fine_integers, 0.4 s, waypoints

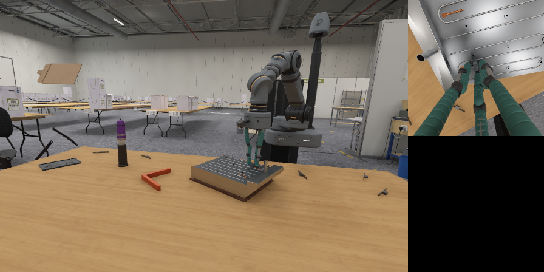R 522 -193 843, -1 0 -100, -1 -100 0, 23. Base. Camera 1293 -252 1086, -96 -19 -19, -19 98 2
52249,-19260,84266,-31372,155,109,2304,0,0,0

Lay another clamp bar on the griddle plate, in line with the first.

52314,-19273,87197,-31371,152,110,6202,0,0,0
